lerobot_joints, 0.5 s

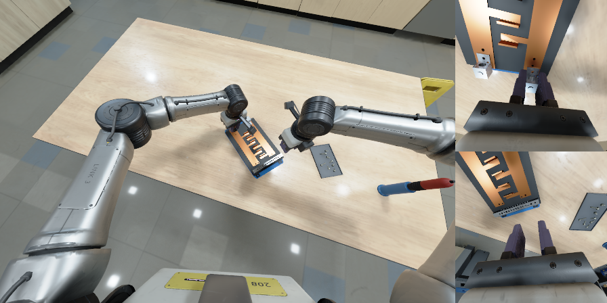R joints 95 48 -105 120 87 -79 46, 440 -201 159, 0 0 -100, 44 -90 0, 27. L joints 79 11 -99 74 83 -77 -81, 567 -3 57, 0 0 -100, -56 83 0, 19. Torso joints 283. Base. Camera 216 3 646, 36 2 -93, 5 -100 0
{"right_j1.pos": 95.4, "right_j2.pos": 48.3, "right_j3.pos": -105.2, "right_j4.pos": 120.4, "right_j5.pos": 87.4, "right_j6.pos": -78.7, "right_j7.pos": 45.7, "right_grip.pos": 28, "left_j1.pos": 79.3, "left_j2.pos": 10.5, "left_j3.pos": -98.6, "left_j4.pos": 74.2, "left_j5.pos": 82.6, "left_j6.pos": -77.0, "left_j7.pos": -80.5, "left_grip.pos": 21, "t1.pos": 282.5, "forward.pos": 0.0, "left.pos": 0.0, "turn_left.pos": 0.0}

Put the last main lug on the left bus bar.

{"right_j1.pos": 95.4, "right_j2.pos": 48.3, "right_j3.pos": -105.2, "right_j4.pos": 120.4, "right_j5.pos": 87.4, "right_j6.pos": -78.7, "right_j7.pos": 45.7, "right_grip.pos": 28, "left_j1.pos": 78.4, "left_j2.pos": 10.5, "left_j3.pos": -98.9, "left_j4.pos": 73.9, "left_j5.pos": 81.5, "left_j6.pos": -76.0, "left_j7.pos": -80.7, "left_grip.pos": 0, "t1.pos": 282.6, "forward.pos": -0.2, "left.pos": 0.1, "turn_left.pos": 0.0}
